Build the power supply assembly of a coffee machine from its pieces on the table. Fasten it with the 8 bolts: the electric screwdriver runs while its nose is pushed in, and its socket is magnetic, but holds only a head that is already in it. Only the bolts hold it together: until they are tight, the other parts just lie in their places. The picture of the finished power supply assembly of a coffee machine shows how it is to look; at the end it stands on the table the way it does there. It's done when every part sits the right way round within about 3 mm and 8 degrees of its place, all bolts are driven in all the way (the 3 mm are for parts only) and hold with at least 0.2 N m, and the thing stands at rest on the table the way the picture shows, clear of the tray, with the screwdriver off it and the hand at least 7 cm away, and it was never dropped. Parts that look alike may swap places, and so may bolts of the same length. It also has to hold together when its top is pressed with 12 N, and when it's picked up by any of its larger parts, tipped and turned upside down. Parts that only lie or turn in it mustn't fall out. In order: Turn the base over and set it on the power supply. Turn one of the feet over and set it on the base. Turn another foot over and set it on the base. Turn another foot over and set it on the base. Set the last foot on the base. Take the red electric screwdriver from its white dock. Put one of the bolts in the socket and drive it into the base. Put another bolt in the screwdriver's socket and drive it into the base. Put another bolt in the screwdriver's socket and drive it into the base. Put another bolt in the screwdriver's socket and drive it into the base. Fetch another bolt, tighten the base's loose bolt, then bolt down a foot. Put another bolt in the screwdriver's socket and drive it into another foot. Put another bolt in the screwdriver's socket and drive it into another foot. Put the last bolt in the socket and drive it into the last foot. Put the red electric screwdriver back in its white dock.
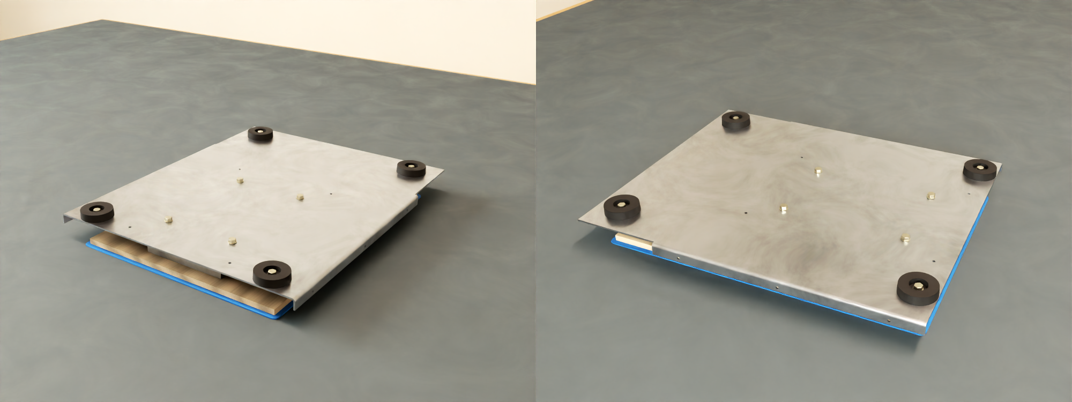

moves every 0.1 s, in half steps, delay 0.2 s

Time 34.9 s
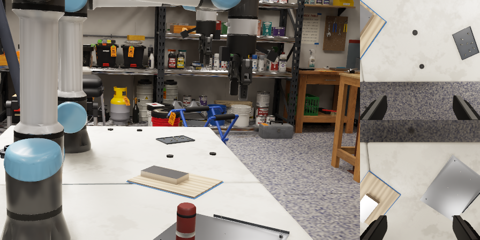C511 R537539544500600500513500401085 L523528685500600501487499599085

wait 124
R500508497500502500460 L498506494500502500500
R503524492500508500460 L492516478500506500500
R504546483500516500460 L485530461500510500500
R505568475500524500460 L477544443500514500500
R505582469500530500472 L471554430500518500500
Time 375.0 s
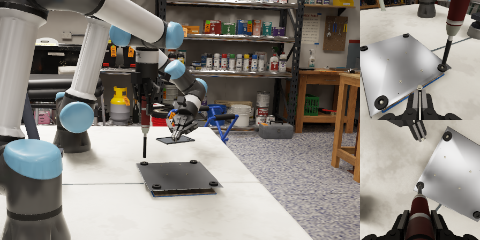C511 R473563627500600500567500426032 L498592650470553420406500535002

R571446549500470500500
R573448551502470499500
R566452546502472499500
R557462538500476500500
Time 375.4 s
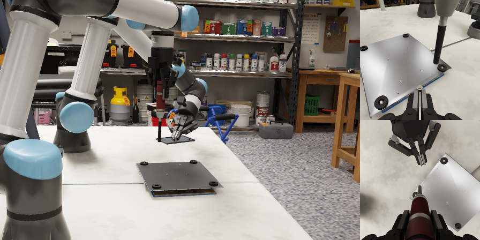C511 R486551636500600500580500440032 L498592650470553420406500535002

R541482526500484500500
R519510513500492500500
R508514506
R501506502
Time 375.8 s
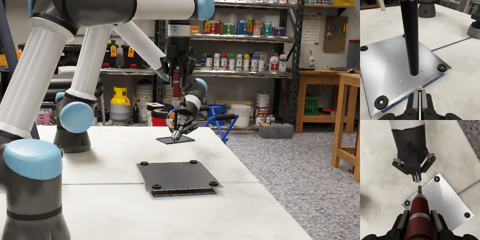C511 R498543644500600500589500455032 L498592650470553420406500535002

R500498500502500499500
hold
hold
hold
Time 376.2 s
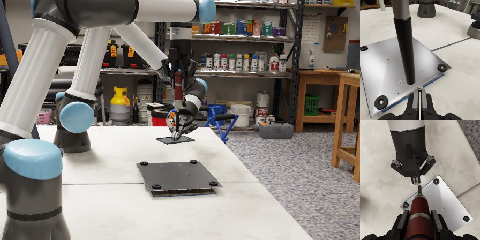C511 R499545645500600501590500456032 L498592650470553420406500535002

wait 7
R494502502
R490506503
R488506505
R490506503
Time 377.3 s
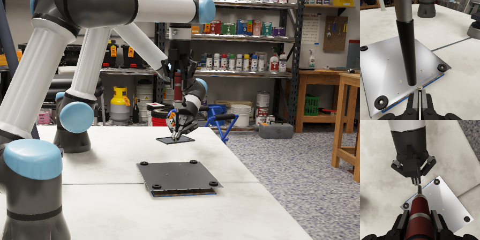C511 R498546645500600501590500456032 L498592650470553420406500535002

R491506502
R496506501
R497506500
hold
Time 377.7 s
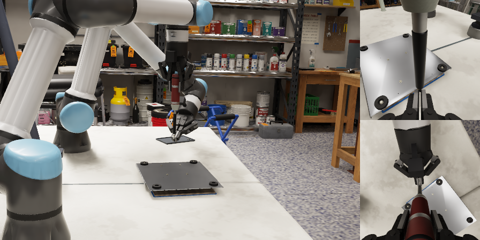C511 R496547646501600501590500456032 L498592650470553420406500535002

R500502500
R500502500
R499502498
hold
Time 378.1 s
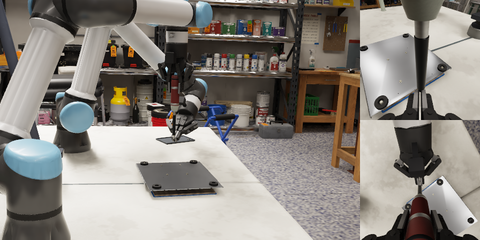C511 R496549646501600501590500456032 L498592650470553420406500535002

R500500497
R504500499
R506502500
R503502503
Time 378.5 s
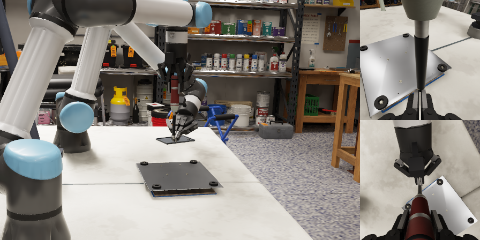C511 R496549646501600501590500456032 L498592650470553420406500535002

R498498504
hold
R496498501
hold
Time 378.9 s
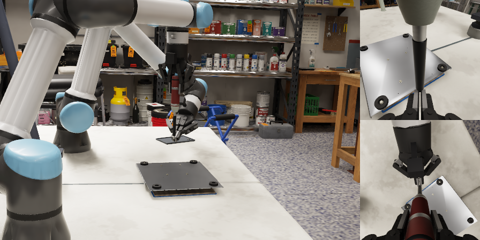C511 R496549646501600500590499456032 L498592650470553420406500535002

R499500498
R502500499
hold
hold
